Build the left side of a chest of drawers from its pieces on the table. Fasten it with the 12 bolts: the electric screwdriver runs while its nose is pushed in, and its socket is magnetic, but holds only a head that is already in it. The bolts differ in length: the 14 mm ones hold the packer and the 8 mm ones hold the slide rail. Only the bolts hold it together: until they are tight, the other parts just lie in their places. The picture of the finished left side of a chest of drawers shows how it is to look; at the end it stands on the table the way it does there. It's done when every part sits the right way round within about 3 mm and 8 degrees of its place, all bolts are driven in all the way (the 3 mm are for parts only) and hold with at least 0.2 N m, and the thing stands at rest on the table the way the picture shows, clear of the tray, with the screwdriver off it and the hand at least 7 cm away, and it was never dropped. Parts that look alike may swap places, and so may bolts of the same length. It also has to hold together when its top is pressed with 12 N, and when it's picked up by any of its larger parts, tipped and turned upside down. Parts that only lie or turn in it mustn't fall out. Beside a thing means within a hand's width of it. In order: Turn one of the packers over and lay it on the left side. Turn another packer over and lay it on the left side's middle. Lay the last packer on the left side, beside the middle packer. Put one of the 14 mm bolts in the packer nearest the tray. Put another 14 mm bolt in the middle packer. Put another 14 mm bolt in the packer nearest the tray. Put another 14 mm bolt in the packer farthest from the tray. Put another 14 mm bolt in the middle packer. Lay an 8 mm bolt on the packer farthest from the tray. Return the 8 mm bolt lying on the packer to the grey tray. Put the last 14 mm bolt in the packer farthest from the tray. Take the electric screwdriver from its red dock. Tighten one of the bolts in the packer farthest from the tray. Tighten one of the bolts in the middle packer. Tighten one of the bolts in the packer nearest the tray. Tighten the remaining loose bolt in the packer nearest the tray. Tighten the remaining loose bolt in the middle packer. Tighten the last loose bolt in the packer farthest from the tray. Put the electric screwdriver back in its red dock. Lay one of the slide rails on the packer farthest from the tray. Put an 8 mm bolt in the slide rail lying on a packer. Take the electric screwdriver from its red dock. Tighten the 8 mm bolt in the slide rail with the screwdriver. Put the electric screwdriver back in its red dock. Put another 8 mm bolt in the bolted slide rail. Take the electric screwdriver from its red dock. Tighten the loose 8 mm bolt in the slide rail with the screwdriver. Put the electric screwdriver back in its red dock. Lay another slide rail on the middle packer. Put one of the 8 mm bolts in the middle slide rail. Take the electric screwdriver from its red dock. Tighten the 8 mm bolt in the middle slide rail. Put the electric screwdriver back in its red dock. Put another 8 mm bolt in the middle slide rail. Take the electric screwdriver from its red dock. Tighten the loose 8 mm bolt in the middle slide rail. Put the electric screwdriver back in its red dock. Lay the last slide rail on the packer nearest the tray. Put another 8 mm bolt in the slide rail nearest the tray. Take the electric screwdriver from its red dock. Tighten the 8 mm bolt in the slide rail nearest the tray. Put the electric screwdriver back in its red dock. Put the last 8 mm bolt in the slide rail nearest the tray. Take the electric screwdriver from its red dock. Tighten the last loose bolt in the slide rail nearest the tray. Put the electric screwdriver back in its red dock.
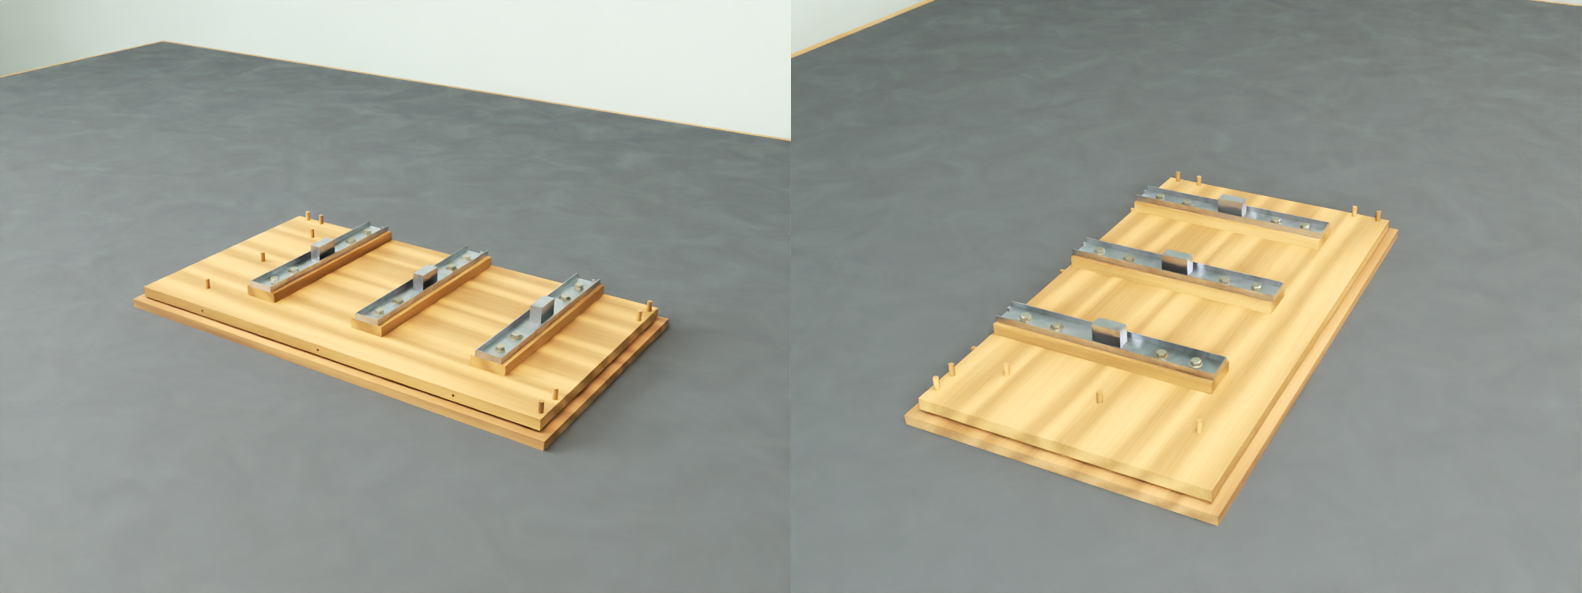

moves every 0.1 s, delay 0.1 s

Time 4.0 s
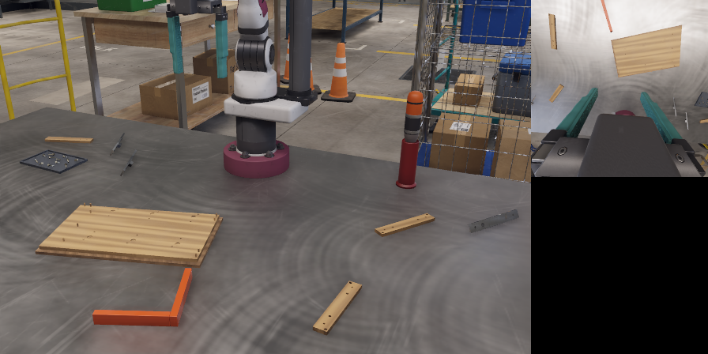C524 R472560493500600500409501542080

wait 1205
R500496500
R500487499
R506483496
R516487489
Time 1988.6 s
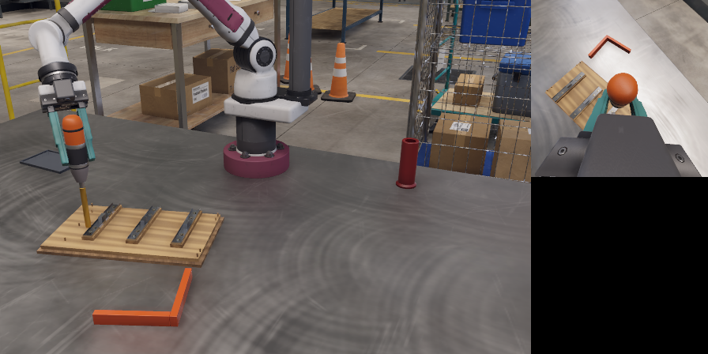C524 R417597479528579445411500454034

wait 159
R500499501
R499499502
R498500504
R499501504
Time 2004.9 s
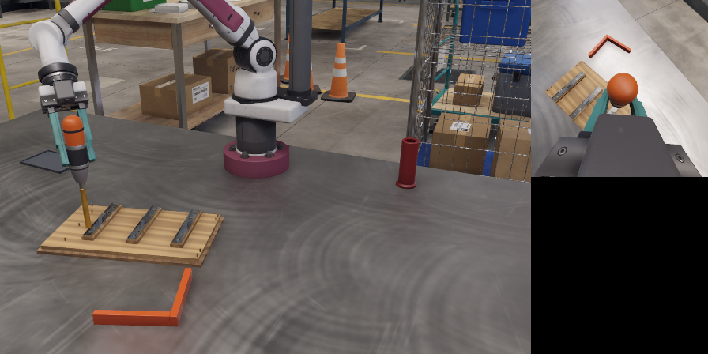C524 R417597480528579445411500454034

R500501504
R500501503
R500501501
R500502500
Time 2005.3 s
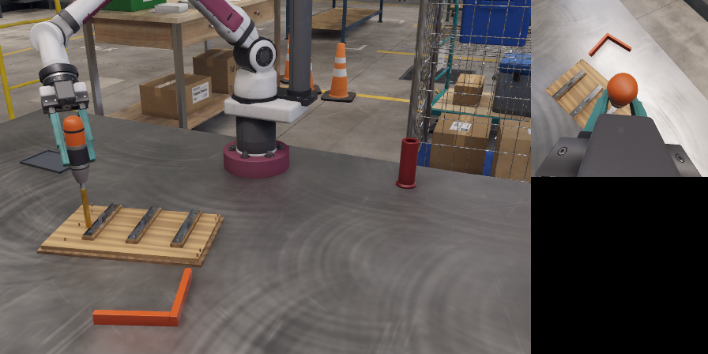C524 R417598481528579445411500454034

R500502500
R500501501
R500501501
R500500500
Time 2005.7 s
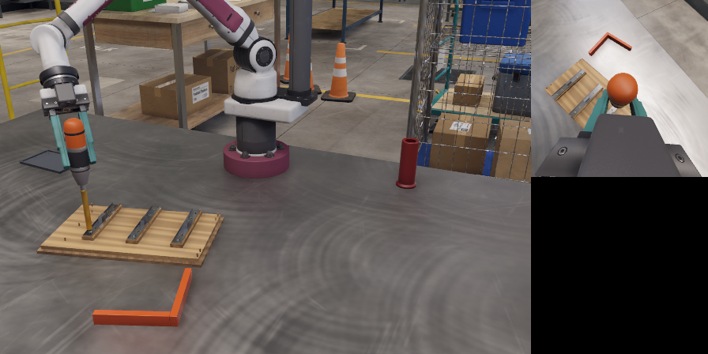C524 R417599481528579445411500454034

hold
hold
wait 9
R501499500
R502499499501500501500
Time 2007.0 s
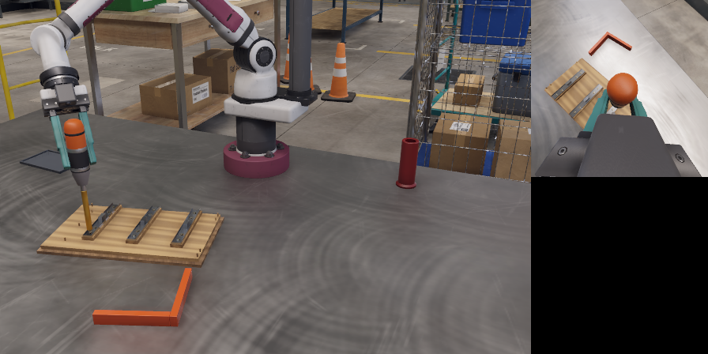C524 R417599481528579445411500454034

R502499498502500502500
hold
hold
hold
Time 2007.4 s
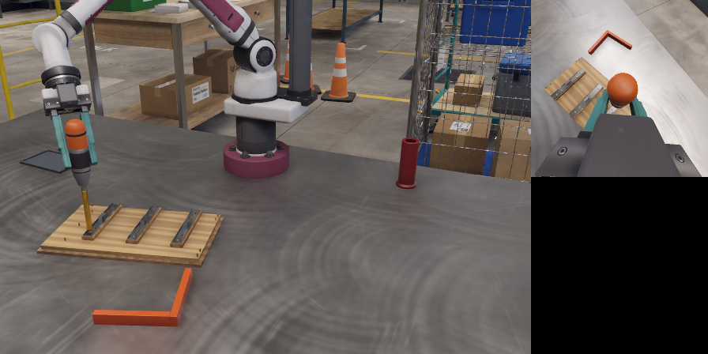C524 R417599480527580447411499454034

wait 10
R499499499500500499500
R498499499500500498500
hold
hold
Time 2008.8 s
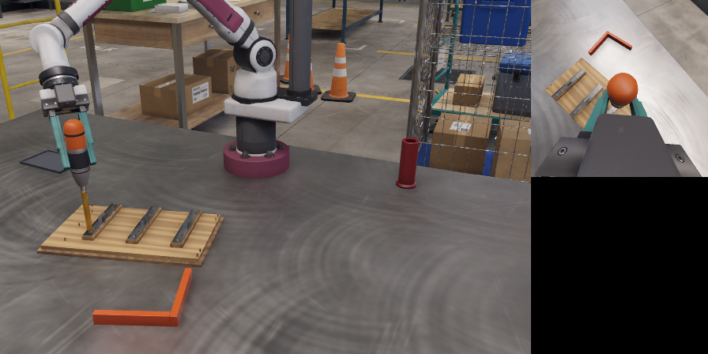C524 R417599480528580447411500454034

hold
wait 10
R500499499501500500500
R500499498502500500500
hold
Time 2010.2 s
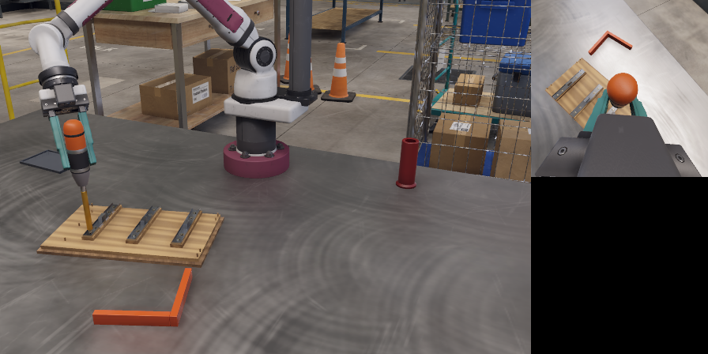C524 R417599479528581448411501454034

hold
hold
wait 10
R500500501
hold
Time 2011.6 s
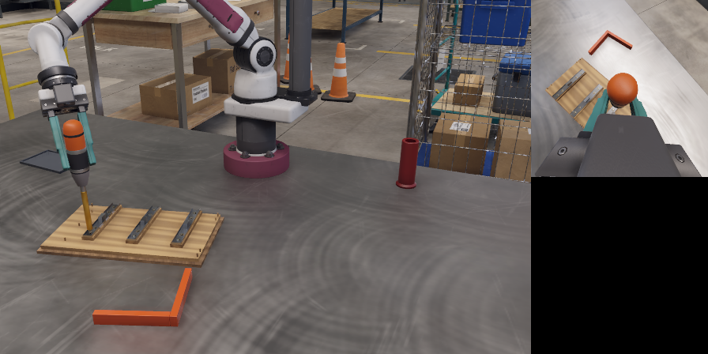C524 R417599479528581448411501454034

R499500500
hold
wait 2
R500500500
hold
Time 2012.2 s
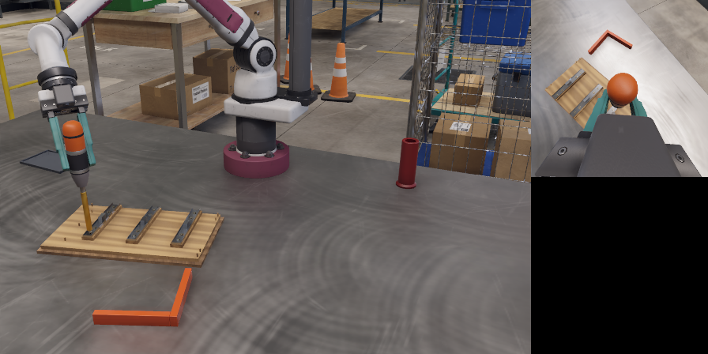C524 R417599479528581448411501454034

R501500501
R500500501
R500501500
R500501500
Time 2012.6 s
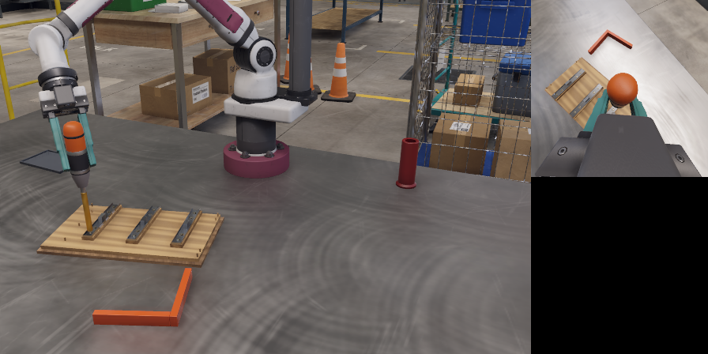C524 R417599479528581448411501454034

R500502500
R500503501
hold
hold
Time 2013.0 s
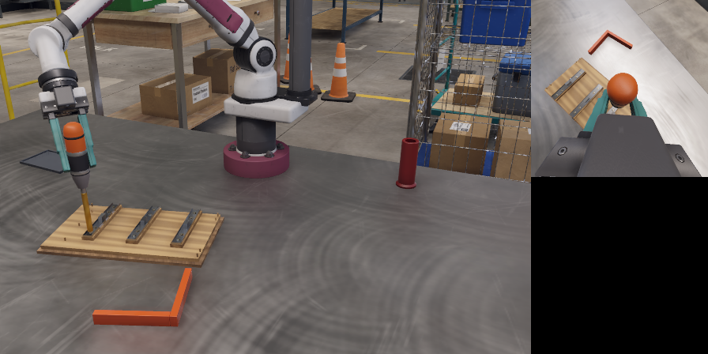C524 R417600479528580448411501454034

R500503500
R500504500
R500505500
R500506500
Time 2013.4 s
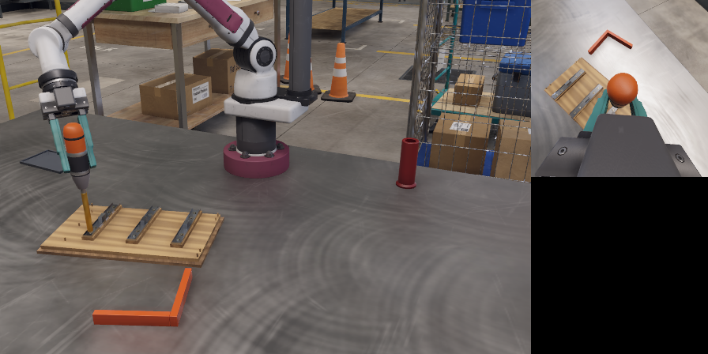C524 R417600479528580448411501454034

R500506500
R500506500
hold
hold
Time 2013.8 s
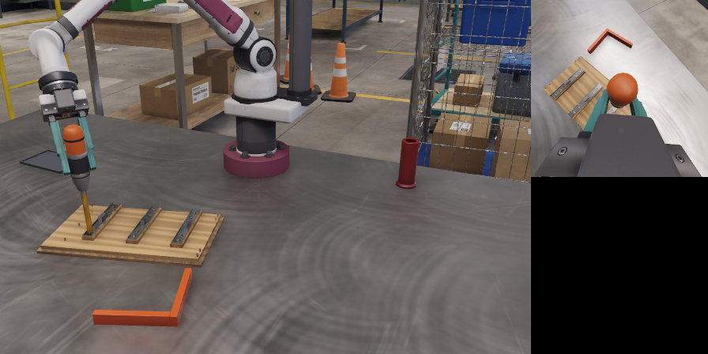C524 R417601479528581448411501454034

hold
hold
hold
hold
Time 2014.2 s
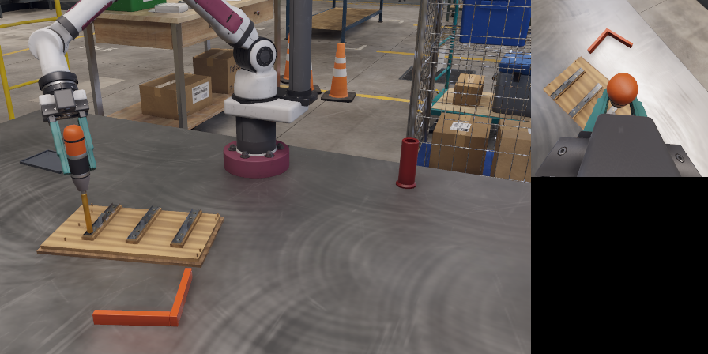C524 R417601479528581448411501454034

R501503499
hold
R500503499
hold
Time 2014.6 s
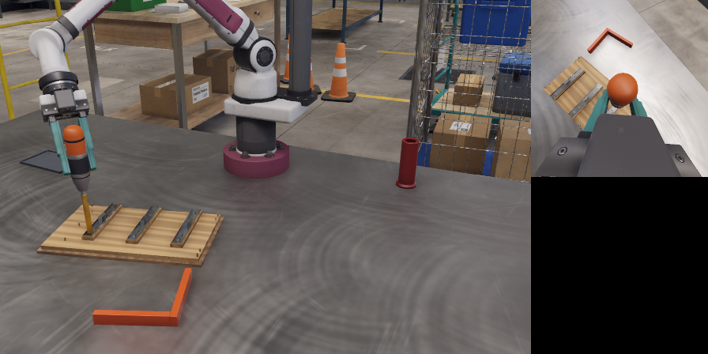C524 R417601479528581448411501454034

hold
hold
R501504500
hold
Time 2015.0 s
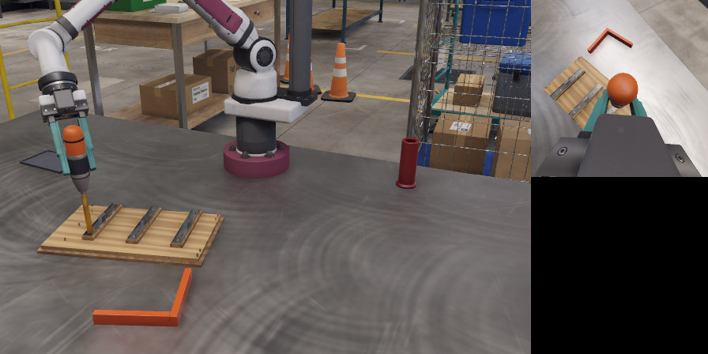C524 R417601479528581448411501454034

R500503499
hold
hold
hold
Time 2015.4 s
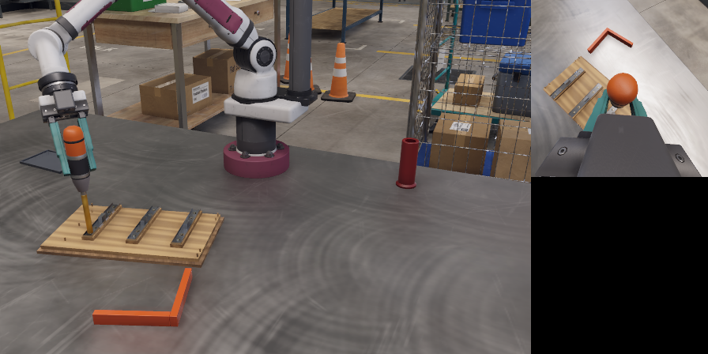C524 R417601479528581448411502454034

R500503500
hold
R500504500
hold
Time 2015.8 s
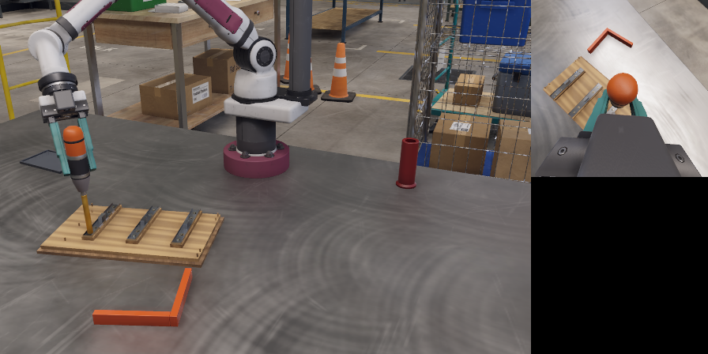C524 R417602479528581448411502454034

R500503500
hold
hold
R500504500
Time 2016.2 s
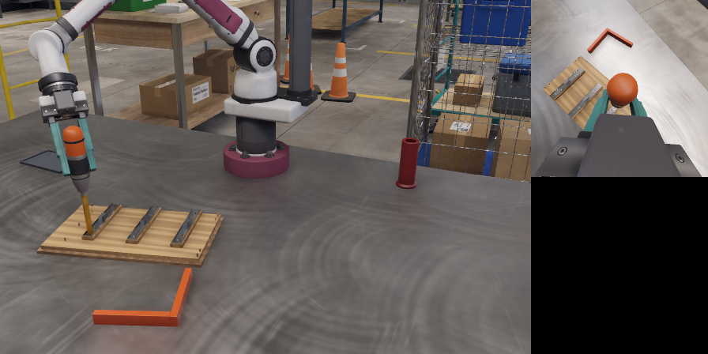C524 R417602479528581448411502454034

hold
hold
R500503499
hold
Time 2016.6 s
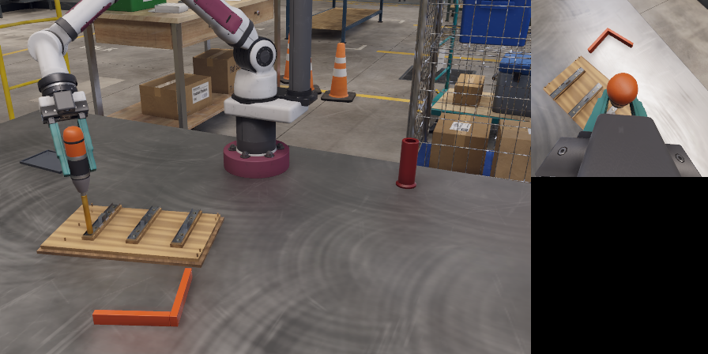C524 R417602479528581448411502454034

hold
hold
hold
hold
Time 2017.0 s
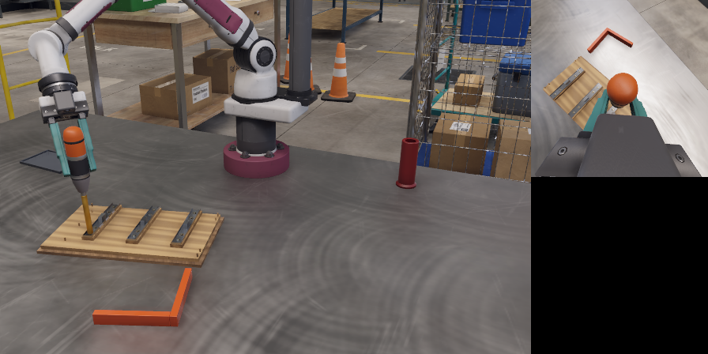C524 R417602479528581448411502454034

hold
hold
hold
hold
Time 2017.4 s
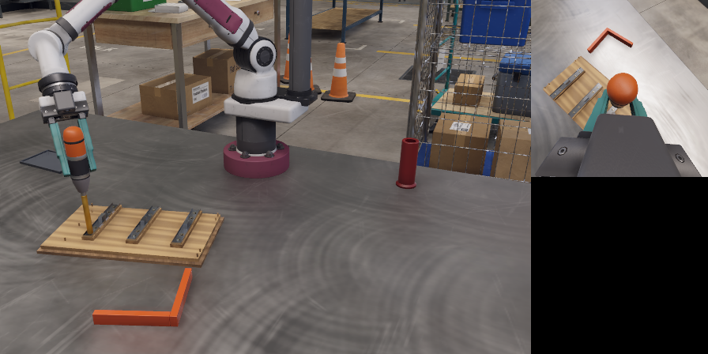C524 R417602479528581448411502454034

hold
hold
hold
hold
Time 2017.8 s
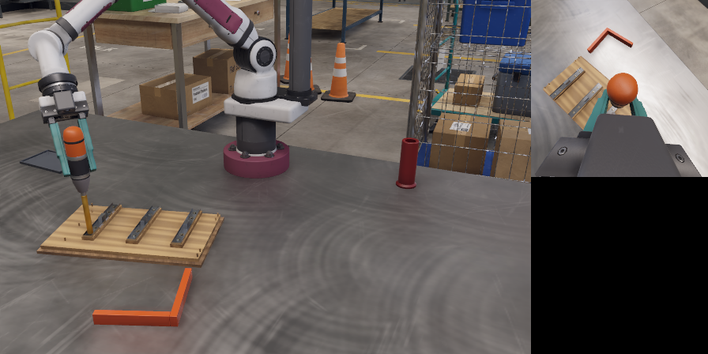C524 R417602479528581448411502454034

hold
hold
hold
hold
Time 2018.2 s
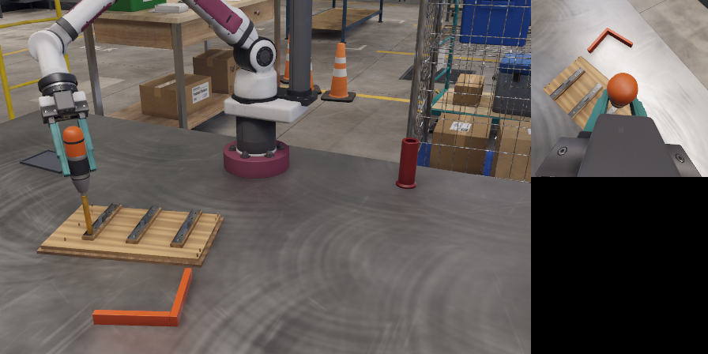C524 R417602479528581448411502454034

hold
hold
hold
hold
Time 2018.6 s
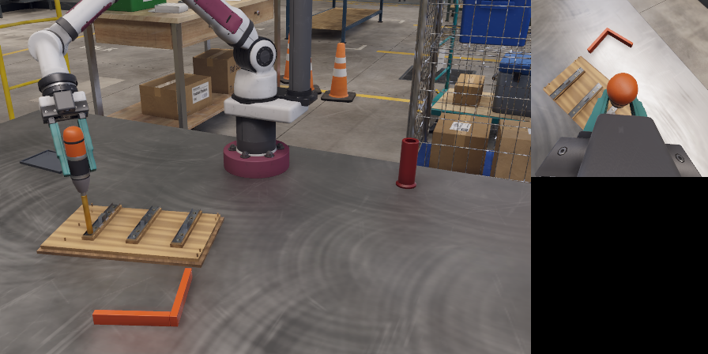C524 R417602479528581448411502454034

hold
hold
hold
hold
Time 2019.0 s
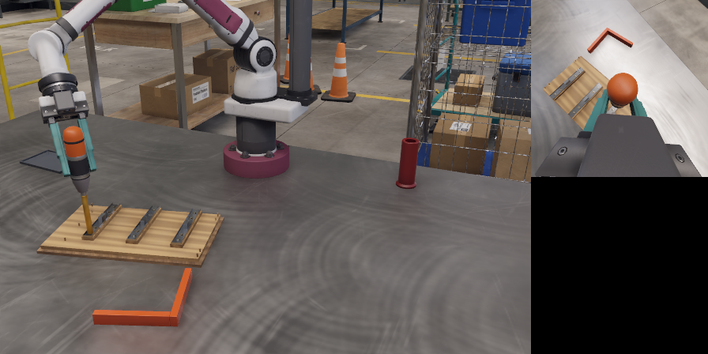C524 R417602479528581448411502454034

hold
hold
hold
hold
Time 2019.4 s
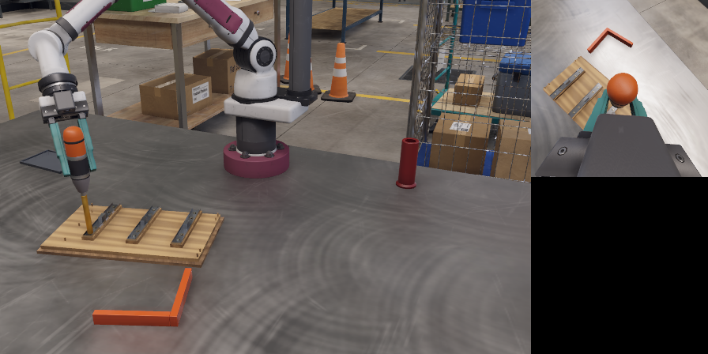C524 R417602479528581448411502454034

hold
hold
hold
hold
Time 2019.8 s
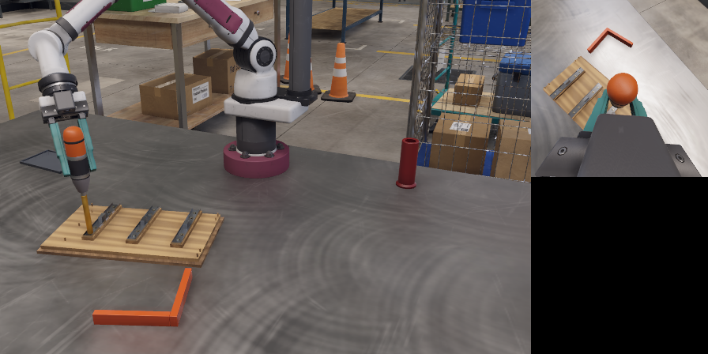C524 R417602479528581448411502454034

hold
hold
hold
hold
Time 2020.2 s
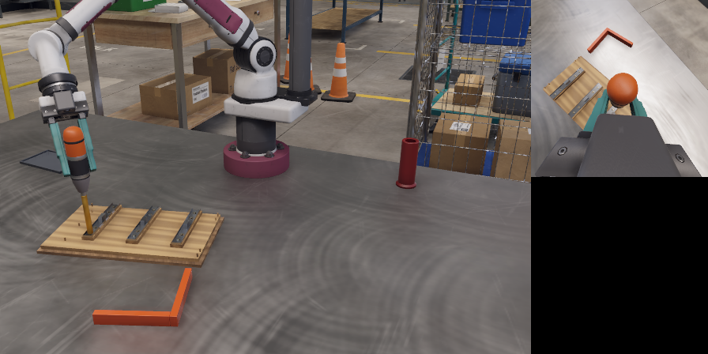C524 R417602479528581448411502454034

hold
hold
hold
hold
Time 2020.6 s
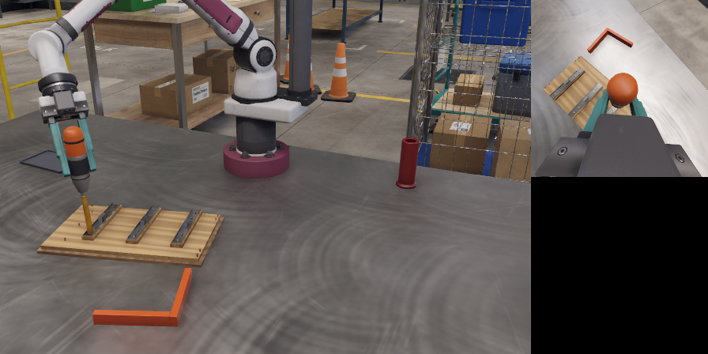C524 R417602479528581448411502454034

hold
hold
hold
hold
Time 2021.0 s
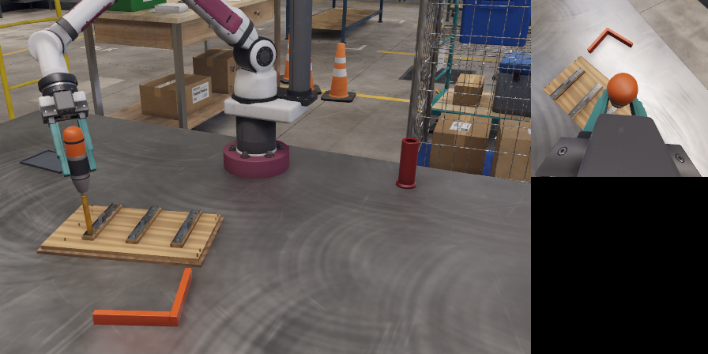C524 R417602479528581448411502454034

hold
hold
hold
hold
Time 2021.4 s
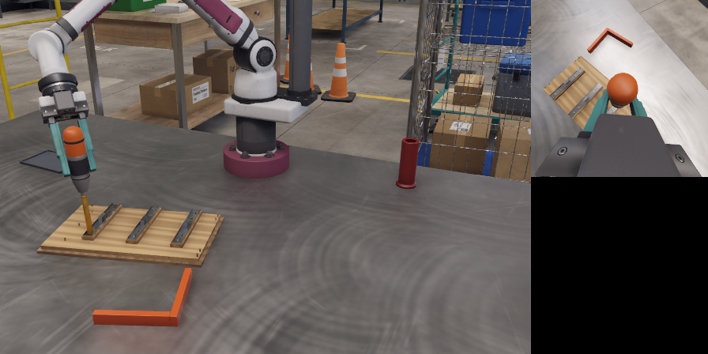C524 R417602479528581448411502454034

hold
hold
hold
hold
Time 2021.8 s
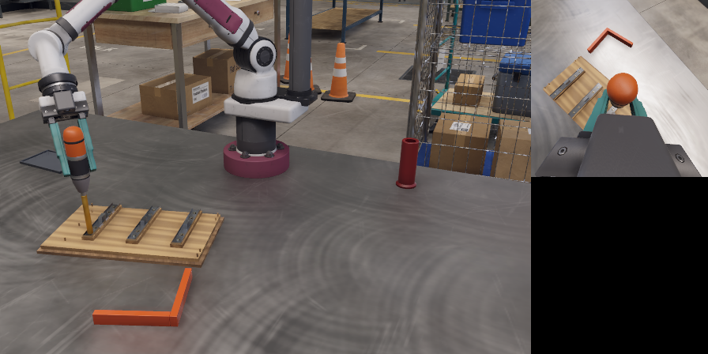C524 R417602479528581448411502454034

hold
hold
hold
hold
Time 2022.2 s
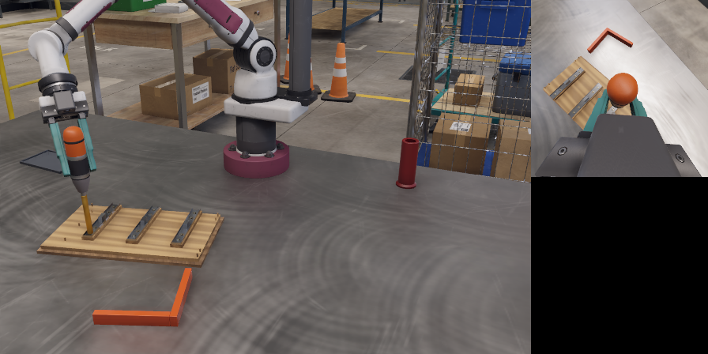C524 R417602479528581448411502454034

hold
hold
hold
hold
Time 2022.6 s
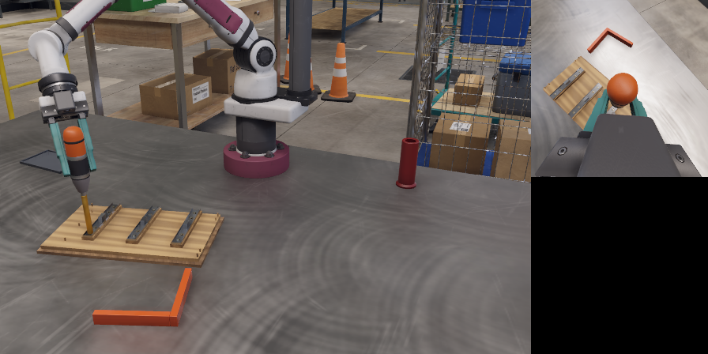C524 R417602479528581448411502454034

hold
hold
hold
hold
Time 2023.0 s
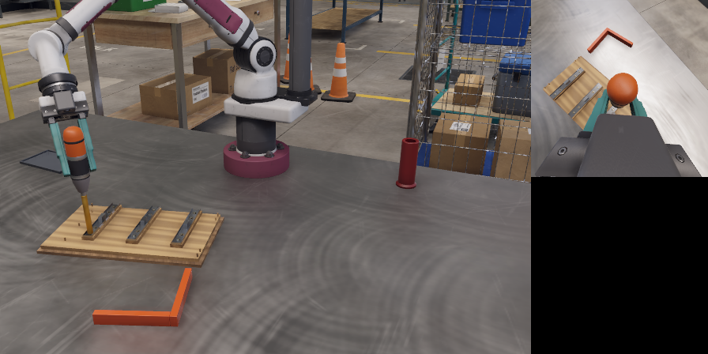C524 R417602479528581448411502454034

hold
hold
hold
hold
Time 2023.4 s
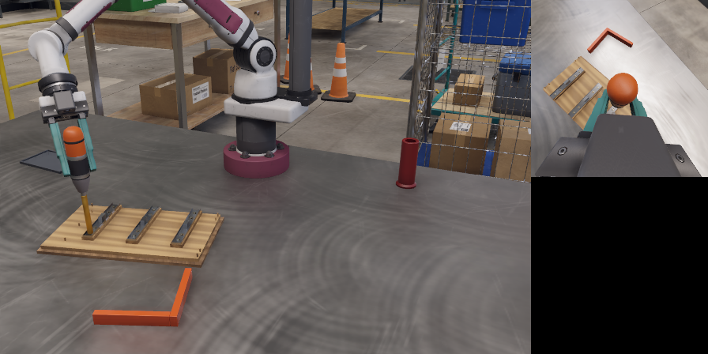C524 R417602479528581448411502454034

hold
hold
hold
hold
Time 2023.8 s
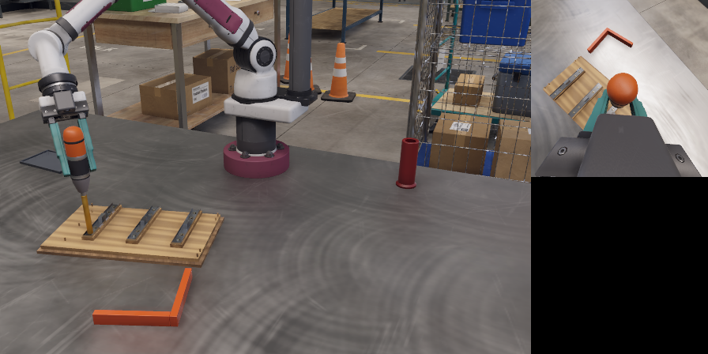C524 R417602479528581448411502454034

R501503500500500501500
R502501500500500502500
R503500501500500503500
R506501501499500505500
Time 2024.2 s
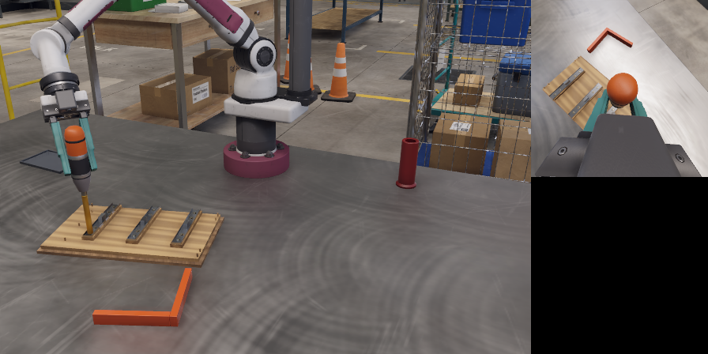C524 R417601480526581448411500454034

R509502501500500507500
R511503500500499509500
R512504500500499510500
R512504500500499510500
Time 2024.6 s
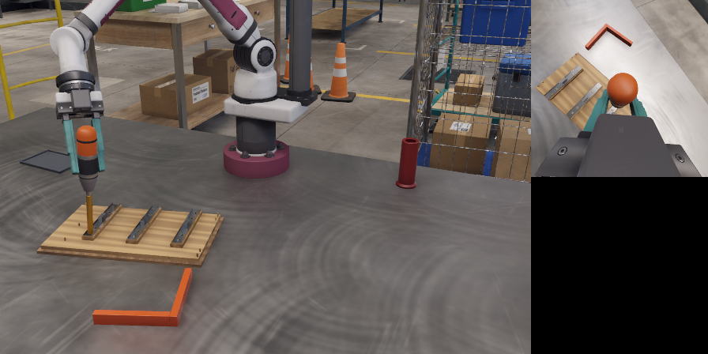C524 R422602480515583447412487455034

R512504500499499510500
R512505501499499510500
R512505501499499510500
R511505501500499509500
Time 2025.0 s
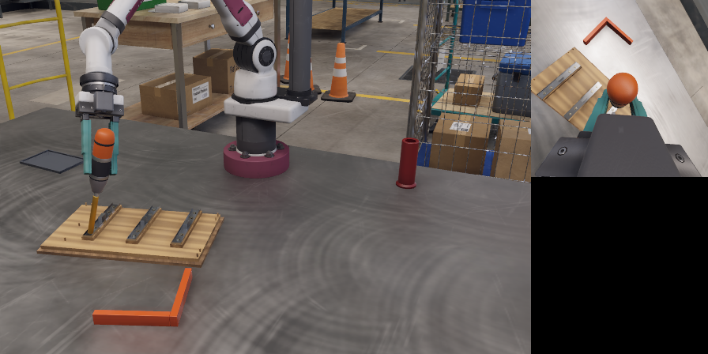C524 R427603480502584445415473455034

R509505501500499507500
R506504500500499506500
R504503500
R501501500500500502500
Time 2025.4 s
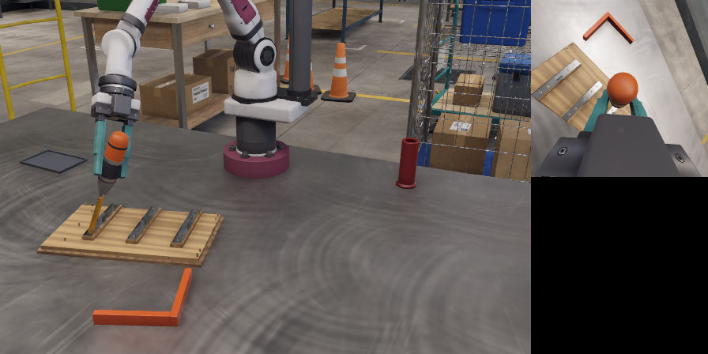C524 R430604480495583445418465455034

R500500501
R499499501
R499497500501500500500
R499496500
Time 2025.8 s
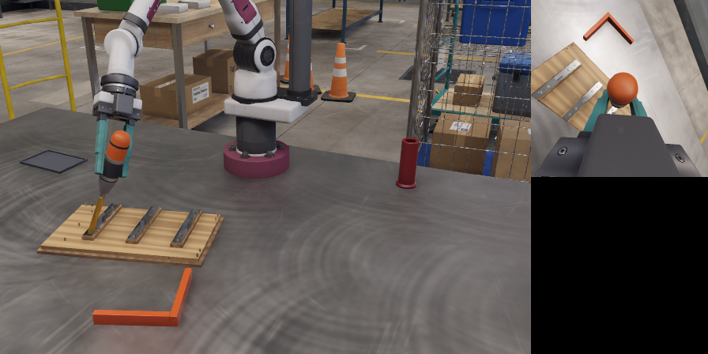C524 R430603480495584445418465455034

R500491500
R500482500
R504474502500499500500
R513467507502496501500
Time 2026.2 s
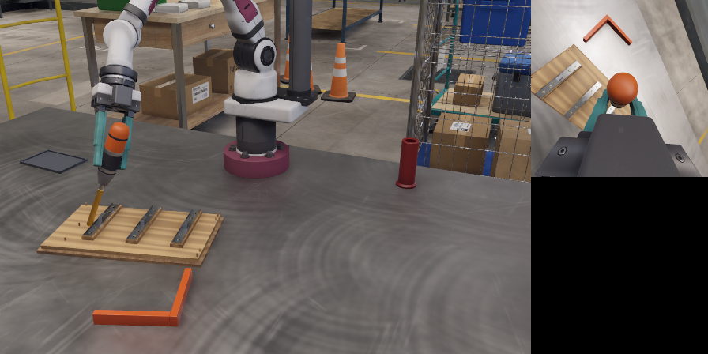C524 R431597481495584446418465454034

R524466512505493502500
R535471516506490502500
R542477519507488501500
R546482519508487501500
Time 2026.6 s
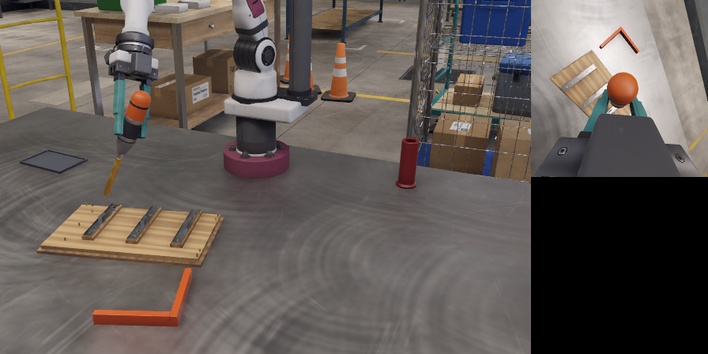C524 R444584488498588452426467441034

R549486519508486501500
R550490519508485500500
R550492520508484500500
R550493522509483500500
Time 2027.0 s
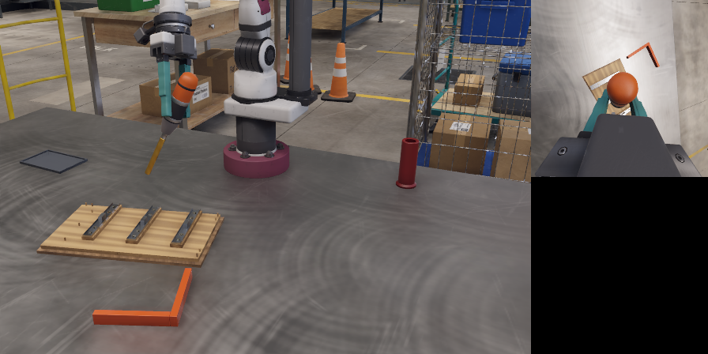C524 R465579496505593463441473424034

R551493523509482499500
R551493521509481498500
R551494520508481498500
R550494520508481497500
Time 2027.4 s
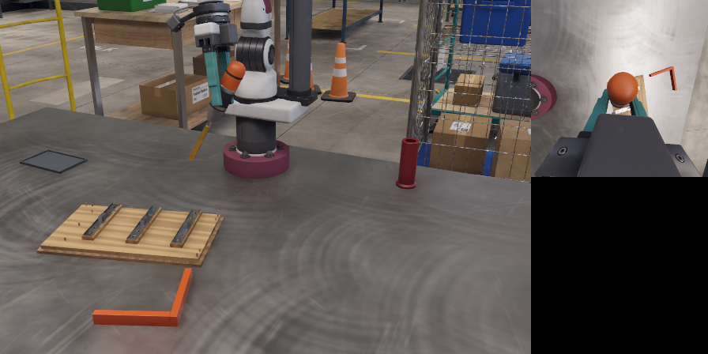C524 R489576506513597479466485407034

R549494521508481496500
R549493521508480495500
R550493521508480495500
R549493521508480494500
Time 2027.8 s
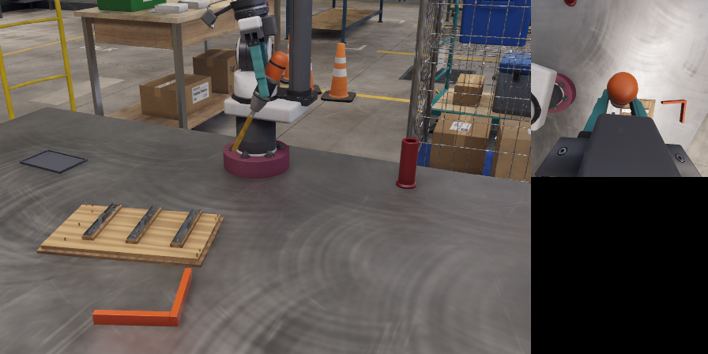C524 R507574514520598493490495401034

R548493522507480493500
R549492523507480492500
R550491523506481492500
R550492523506482492500
